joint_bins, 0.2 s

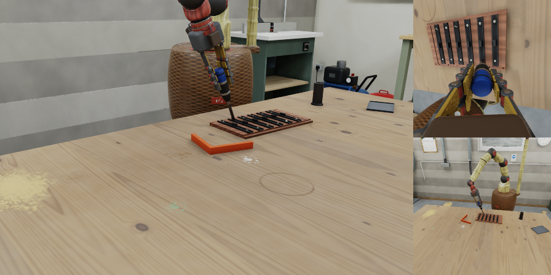R joints 17 17 34 91 22 55 -59, 529 -63 150, -14 36 -92, 41 -83 -39, 31. Torso joints 213. Base. Camera 1772 -334 389, -93 17 -32, 17 98 2

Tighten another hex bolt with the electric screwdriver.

121 117 128 136 119 116 140 0 128 128 128 128
